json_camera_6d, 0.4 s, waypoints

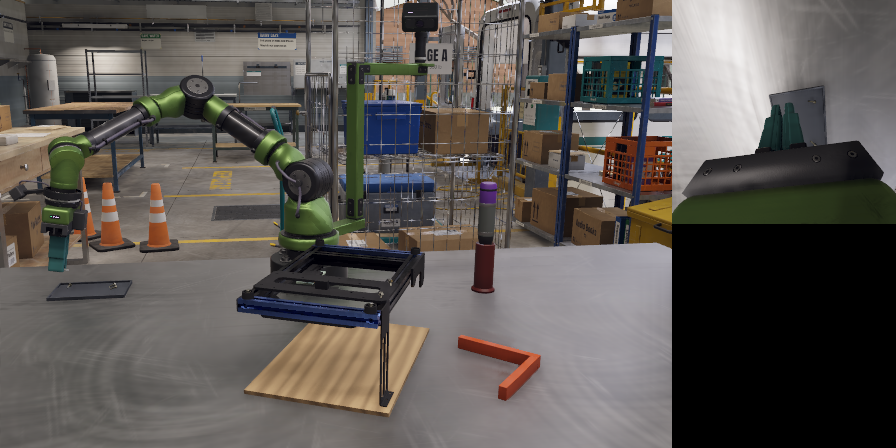R -552 80 1274, -16 97 20, -15 -22 96, 6. Camera 431, 0 -97 -22
{"arm": {"position": [-0.552, 0.080, 1.274], "rotation": [-0.976, -0.127, -0.178, -0.147, -0.222, 0.964], "gripper": 0.006}}

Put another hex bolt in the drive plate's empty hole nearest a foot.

{"arm": {"position": [-0.507, 0.050, 1.233], "rotation": [-0.959, -0.119, 0.257, 0.266, -0.069, 0.961], "gripper": 0.000}}
